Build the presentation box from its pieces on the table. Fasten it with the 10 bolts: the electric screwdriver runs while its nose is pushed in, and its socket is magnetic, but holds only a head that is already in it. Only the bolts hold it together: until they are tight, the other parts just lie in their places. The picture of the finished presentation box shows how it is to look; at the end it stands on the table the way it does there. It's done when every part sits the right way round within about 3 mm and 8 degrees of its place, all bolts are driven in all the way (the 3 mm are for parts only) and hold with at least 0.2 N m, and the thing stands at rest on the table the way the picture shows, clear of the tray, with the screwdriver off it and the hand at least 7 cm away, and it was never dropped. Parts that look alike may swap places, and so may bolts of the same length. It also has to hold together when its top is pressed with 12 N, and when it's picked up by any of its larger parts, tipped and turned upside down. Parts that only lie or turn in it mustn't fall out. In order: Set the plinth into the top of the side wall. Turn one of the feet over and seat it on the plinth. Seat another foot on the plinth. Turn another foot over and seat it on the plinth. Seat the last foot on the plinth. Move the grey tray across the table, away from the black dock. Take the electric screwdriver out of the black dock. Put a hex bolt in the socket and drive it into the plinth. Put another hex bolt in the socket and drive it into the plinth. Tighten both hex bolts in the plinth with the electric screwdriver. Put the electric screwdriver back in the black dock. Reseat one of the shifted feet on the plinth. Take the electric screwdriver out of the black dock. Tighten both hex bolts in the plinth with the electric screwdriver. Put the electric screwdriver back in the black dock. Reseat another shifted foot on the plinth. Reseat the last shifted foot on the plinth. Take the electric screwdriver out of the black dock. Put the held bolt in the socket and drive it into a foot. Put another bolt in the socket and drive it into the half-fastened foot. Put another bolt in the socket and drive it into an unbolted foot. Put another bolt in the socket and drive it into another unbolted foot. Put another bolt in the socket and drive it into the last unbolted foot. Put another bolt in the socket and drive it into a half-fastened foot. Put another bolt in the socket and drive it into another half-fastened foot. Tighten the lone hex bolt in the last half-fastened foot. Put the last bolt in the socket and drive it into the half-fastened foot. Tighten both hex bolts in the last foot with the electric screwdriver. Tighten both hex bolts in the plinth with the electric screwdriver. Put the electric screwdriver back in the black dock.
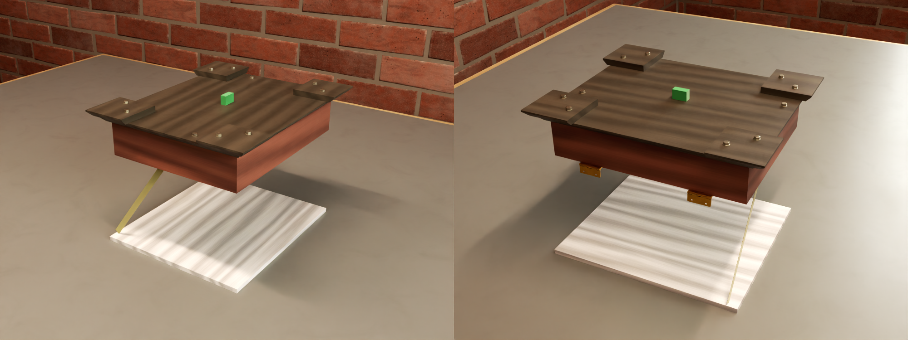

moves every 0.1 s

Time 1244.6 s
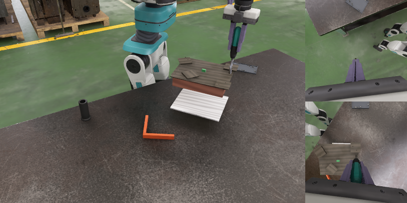C537 R587627510500600501585501447028e513571519 L626640698500600501404500472002e584594755

hold
hold
hold
R500500500
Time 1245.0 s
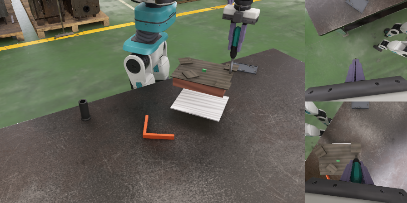C537 R587627509501600501585500447027e513571519 L626640698500600501404500472002e584594755

R501504501
R500507501
R500507500
R499507500
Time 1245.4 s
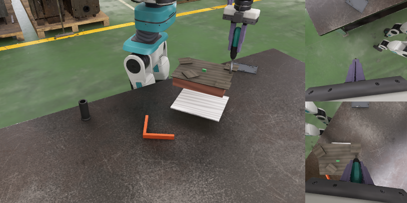C537 R587628510500600499585499448027e513571519 L626640698500600501404500472002e584594755

R499505499
R499505499
hold
hold
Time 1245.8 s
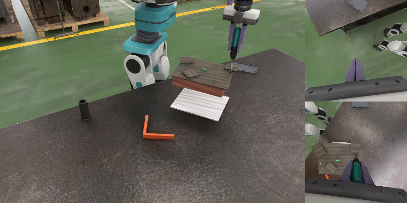C537 R587628510501600500585499448028e512572518 L626640698500600501404500472002e584594755

R500505499
R500507499
hold
R498505499
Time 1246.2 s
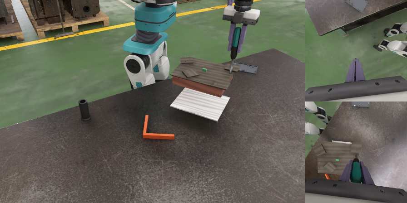C537 R587628510500600499586499448029e513572519 L626640698500600501404500472002e584594755

R499502499
R500500500
R500498500
R500499500
